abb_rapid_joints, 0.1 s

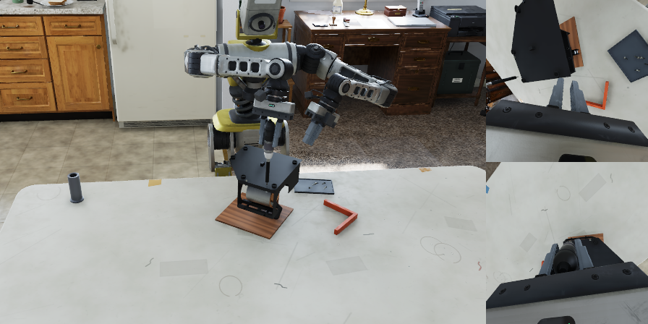R joints 108 6 -95 55 -93 94 -100, 593 -64 352, 28 -17 -95, -53 -85 -1, 30. L joints 63 52 -53 121 -95 80 -95, 414 117 253, 20 -47 -86, -32 80 -51, 14. Torso joints 421. Base. Camera 1886 -377 1037, -85 16 -49, 17 99 3
T_ROB_R: MoveAbsJ [107.8,5.7,-94.7,54.5,-92.7,94.3,-100.5], vmax, fine, tool0;
T_ROB_R: g_MoveTo 30.1;
T_ROB_L: MoveAbsJ [62.5,51.7,-53.4,120.9,-95.2,80.0,-95.1], vmax, fine, tool0;
T_ROB_L: g_MoveTo 14.4;
Set_torso [421.3];
Set_base [0.0,0.0,0.0];

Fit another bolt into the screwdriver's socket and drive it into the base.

T_ROB_R: MoveAbsJ [107.9,5.7,-94.6,54.6,-92.6,94.4,-100.4], vmax, fine, tool0;
T_ROB_R: g_MoveTo 0.0;
T_ROB_L: MoveAbsJ [59.0,55.4,-57.8,123.3,-99.1,80.8,-115.1], vmax, fine, tool0;
